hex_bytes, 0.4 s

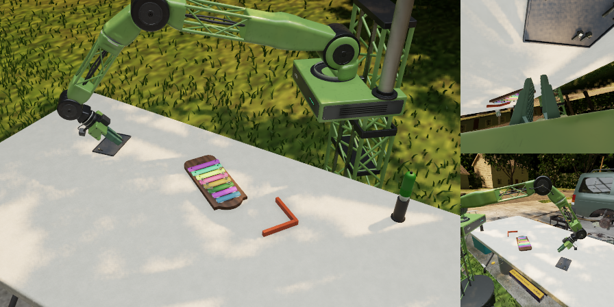R -416 1061 1523, 64 76 12, -15 -2 99, 14. Base. Camera 1123, 1 59 81, 100 -1 0

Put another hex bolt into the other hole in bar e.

A1492F656A646BDA70DD8800800800
